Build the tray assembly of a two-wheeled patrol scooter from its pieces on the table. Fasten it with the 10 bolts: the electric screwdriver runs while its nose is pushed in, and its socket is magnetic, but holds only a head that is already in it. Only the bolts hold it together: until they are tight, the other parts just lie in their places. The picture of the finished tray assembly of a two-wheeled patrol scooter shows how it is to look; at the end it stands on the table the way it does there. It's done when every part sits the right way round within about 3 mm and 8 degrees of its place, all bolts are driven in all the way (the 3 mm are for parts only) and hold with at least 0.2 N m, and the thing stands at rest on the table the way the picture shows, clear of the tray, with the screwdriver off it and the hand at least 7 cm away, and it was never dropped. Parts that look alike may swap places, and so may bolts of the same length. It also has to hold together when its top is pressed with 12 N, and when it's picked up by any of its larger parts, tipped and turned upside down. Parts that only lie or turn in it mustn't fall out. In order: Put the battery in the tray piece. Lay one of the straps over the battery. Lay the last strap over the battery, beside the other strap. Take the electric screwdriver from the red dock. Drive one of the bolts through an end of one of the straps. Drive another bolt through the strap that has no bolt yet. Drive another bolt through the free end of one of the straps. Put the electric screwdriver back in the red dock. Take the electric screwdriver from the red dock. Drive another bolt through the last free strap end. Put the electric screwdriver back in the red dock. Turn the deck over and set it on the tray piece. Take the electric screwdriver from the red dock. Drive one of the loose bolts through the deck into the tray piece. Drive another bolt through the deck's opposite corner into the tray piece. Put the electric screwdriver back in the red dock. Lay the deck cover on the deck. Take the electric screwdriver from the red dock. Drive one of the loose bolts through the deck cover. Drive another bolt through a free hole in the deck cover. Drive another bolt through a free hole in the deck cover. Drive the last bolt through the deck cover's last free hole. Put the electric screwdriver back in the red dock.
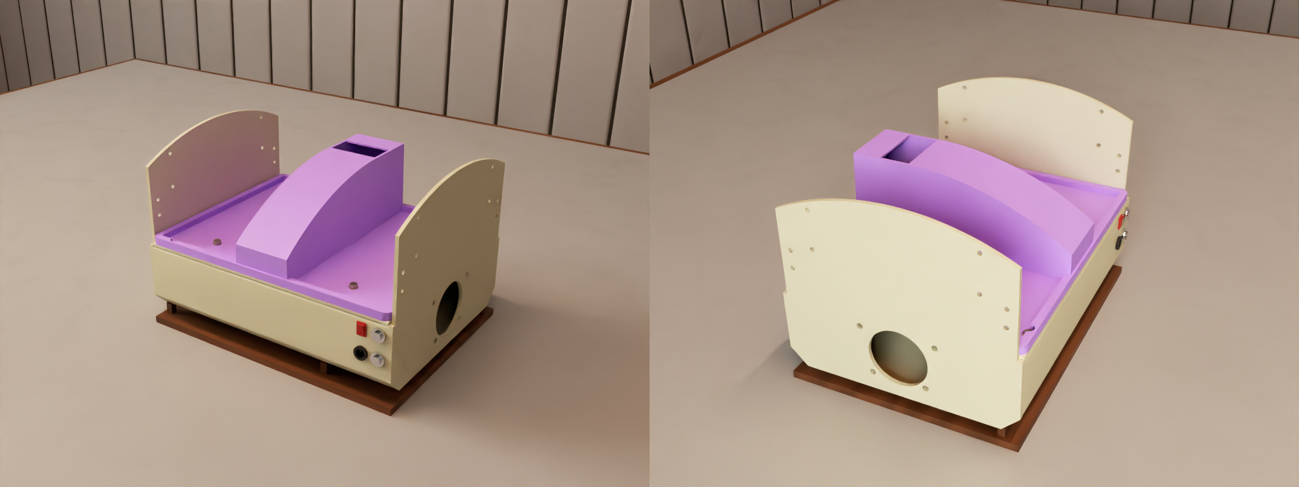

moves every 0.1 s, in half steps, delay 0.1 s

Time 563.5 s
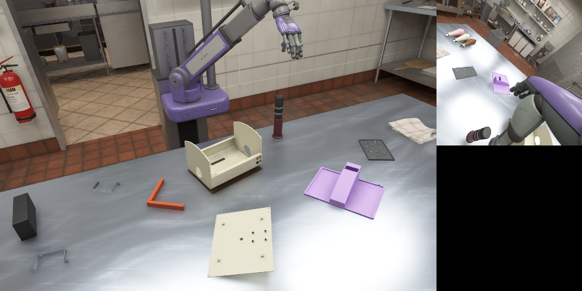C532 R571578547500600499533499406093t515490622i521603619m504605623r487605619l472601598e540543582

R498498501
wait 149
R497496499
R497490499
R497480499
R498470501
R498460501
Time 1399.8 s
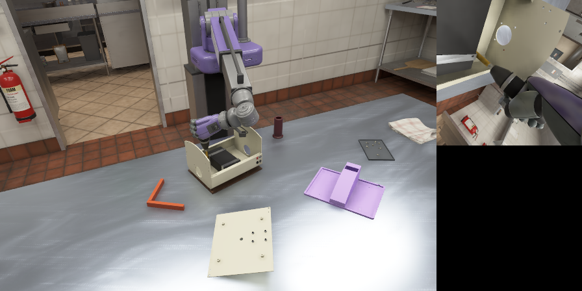C532 R472631502438520576428526435000t537565602i519531575m506529574r492526568l481528564e518603505

Rm500500498
hold
hold
hold
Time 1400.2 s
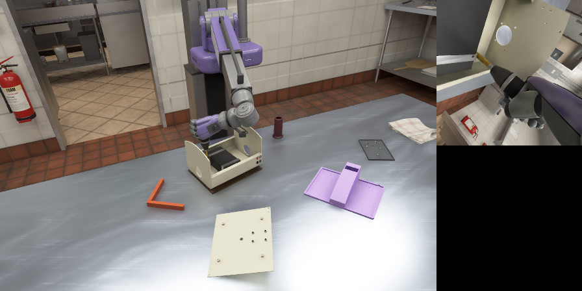C532 R472631502439520576428526435000t537565602i519531575m505529574r492526568l481528564e518603505

hold
hold
hold
hold
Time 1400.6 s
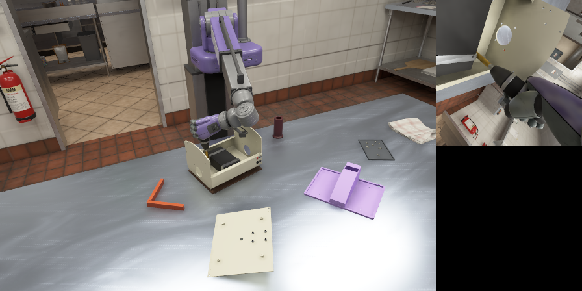C532 R472631502438520576428526435000t537565602i519531575m505529574r492526568l481528564e518603505

hold
Rm500501499
hold
hold
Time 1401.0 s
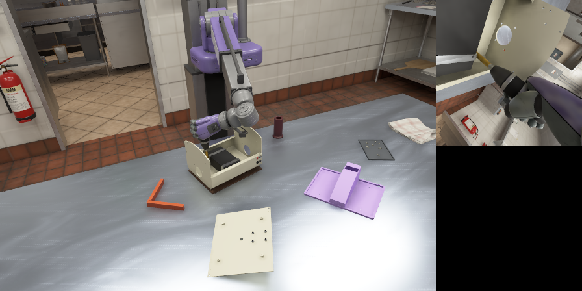C532 R472631502439520576428526435000t537565602i519531575m505529574r492526568l481528564e518603505

hold
hold
hold
Rm501500499
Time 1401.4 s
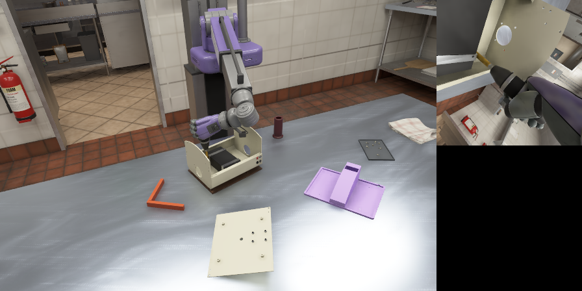C532 R472631502438520576428526435000t537565602i519531575m505529574r492526568l481528564e518603505

hold
hold
Rm500499499
hold
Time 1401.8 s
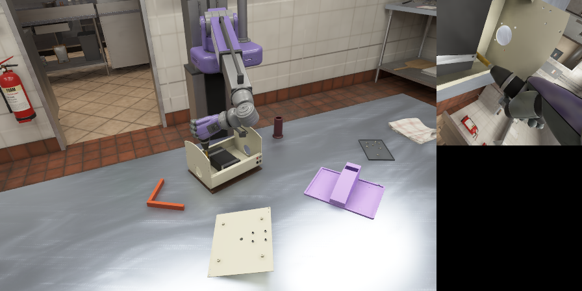C532 R472631502438520576428526435000t537565602i519531575m506529574r492526568l481528564e518603505

hold
Rr500503485
R500504500
hold
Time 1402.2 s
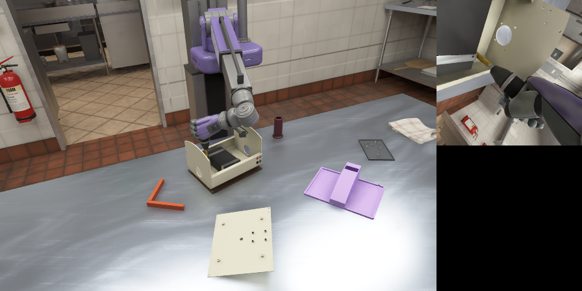C532 R472631502439520576428526435000t537565602i519531575m506529574r492526568l481528564e518603505

hold
hold
Rm499500499
hold
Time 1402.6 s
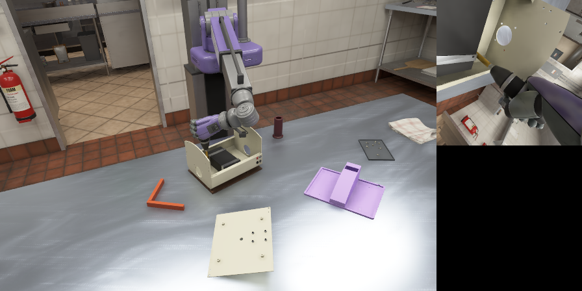C532 R472632502439520576428526435000t537565602i519531575m506529574r492526568l481528564e518604505

hold
hold
Rm500500498
hold
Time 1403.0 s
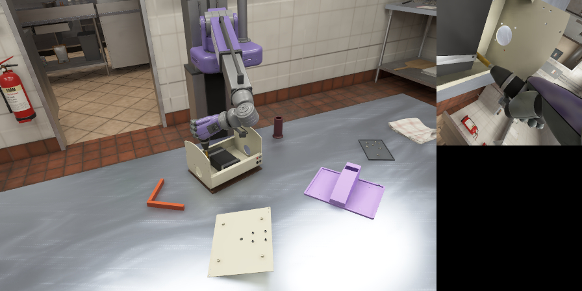C532 R472632502439520576428526435000t537565602i519531575m505529574r492526568l481528564e518604505

hold
Rm501500499
hold
hold
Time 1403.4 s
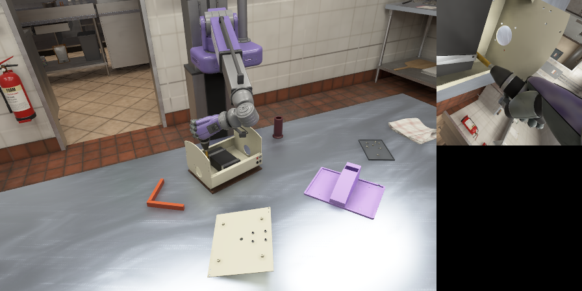C532 R472632502439520576428526435000t537565602i519531575m506529574r492526568l481528564e518604505

hold
R500498500
R500492500
R500492500
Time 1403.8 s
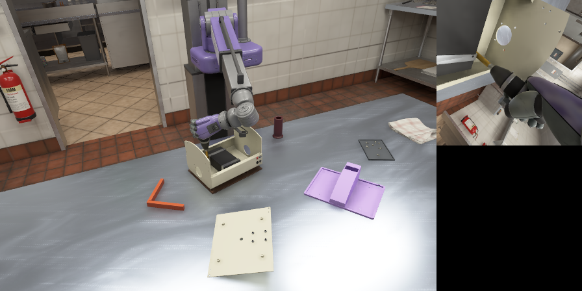C532 R472631502438520576428526435000t537565602i519531575m506529574r492526568l481528564e518603505

hold
R500498500
hold
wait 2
Ri500499477
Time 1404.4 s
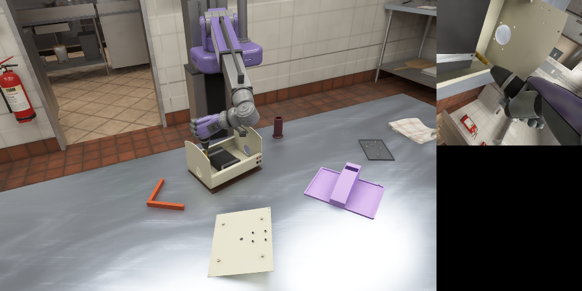C532 R472631501438519576428526436000t537565602i519531575m506529574r492526568l481528564e519603505

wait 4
R500498500m499501499
R500494500
hold
R501494497m500500499
hold
hold
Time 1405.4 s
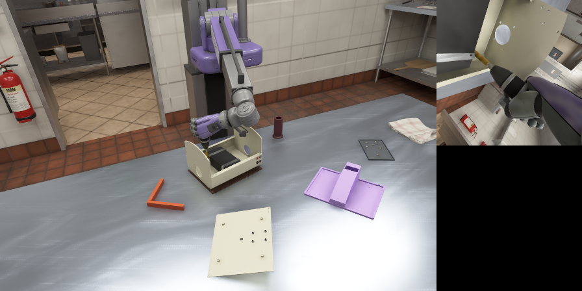C532 R473630501438518577428526436000t537565602i519531575m505529574r492526568l481528564e519603504

R500498500
hold
Rm501499499
Ri501499477
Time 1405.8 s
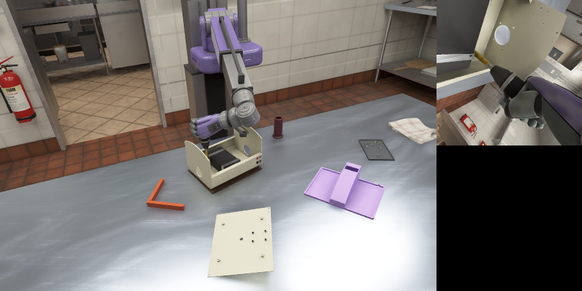C532 R473630501438518577428526436000t537565602i519531575m506529574r492526568l481528564e519603504

hold
hold
hold
hold
hold
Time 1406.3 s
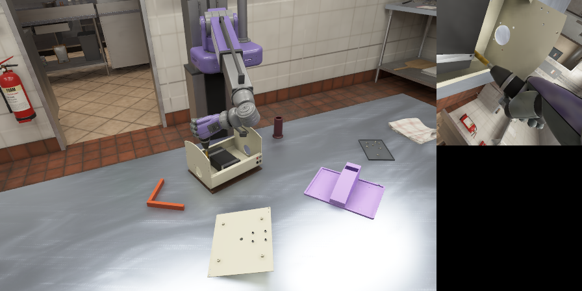C532 R473630501438518577428526436000t537565602i519531575m506529574r492526568l481528564e519603504

R498500501m500500498
R498502501
R500502500
hold
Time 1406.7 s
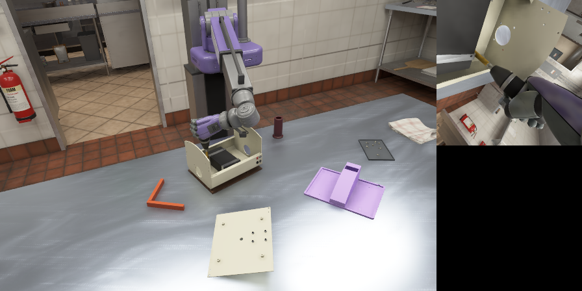C532 R473630501438518577428526436000t537565602i519531575m506529574r492526568l481528564e519603504

R500500500
hold
hold
hold
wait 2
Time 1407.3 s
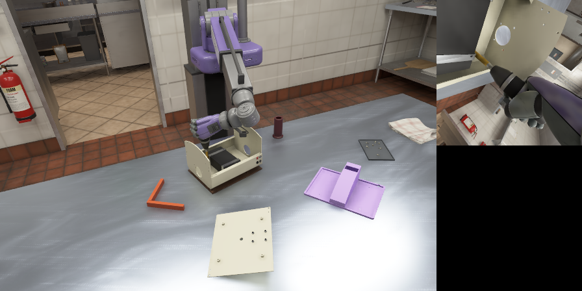C532 R473630501438518577428526436000t537565602i519531575m506529574r492526568l481528564e519603504

hold
hold
Rm499500499
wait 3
R499500503
Rm501501499
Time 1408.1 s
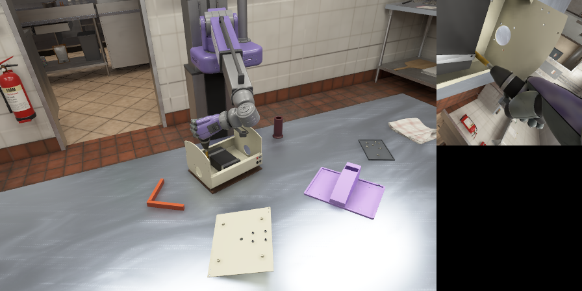C532 R473630501438518577428526436000t537565602i519531575m505529574r492526568l481528564e519603504

R499502503
hold
R499502503m500500499
hold
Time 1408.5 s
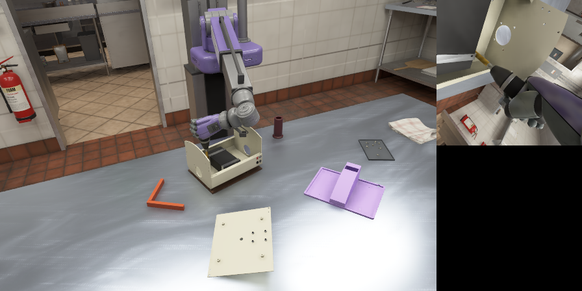C532 R472631501438519576428526436000t537565602i519531575m506529574r492526568l481528564e519603505

hold
R500502500
hold
hold
Rm500499499
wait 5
R498502501r499503484
Ri500499477
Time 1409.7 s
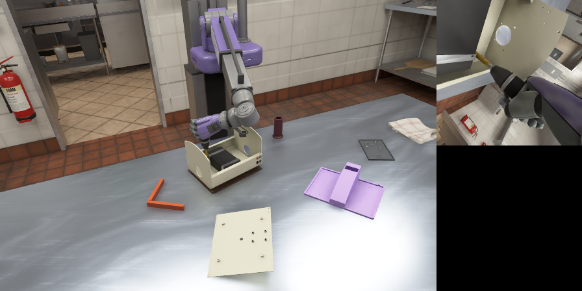C532 R472631501438519576428526436000t537565602i519531575m505529574r492526568l481528564e519603505

hold
hold
R500502500m500500498
hold
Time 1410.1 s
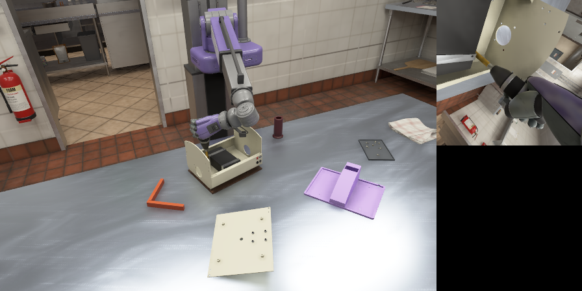C532 R472631501438519576428526435000t537565602i519531575m505529574r491526568l481528564e518603505

hold
hold
R501504502
Rr500503485
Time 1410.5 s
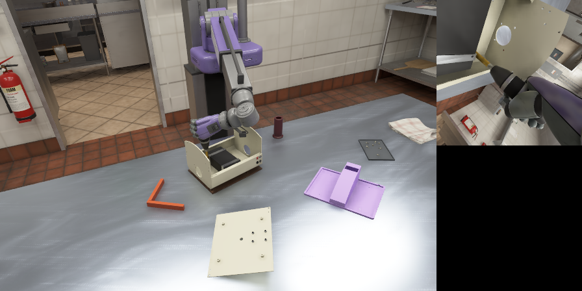C532 R472631501438519576428526435000t537565602i519531575m505529574r491526568l481528564e518603505

R500502500
Ri501499477m501501499
R498502501
hold
